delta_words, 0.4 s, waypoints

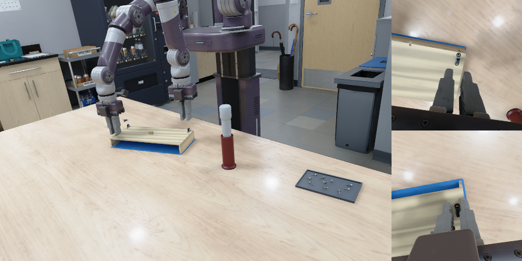R -366 425 1087, 0 100 0, -93 0 38, 14. L -76 379 1050, 0 100 0, 93 0 -38, 14. Base. Camera 487, -4 39 92, 99 10 0

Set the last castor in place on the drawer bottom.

R up 28 away 4 tipaway 0 open 20 L tipaway 0 B500500500
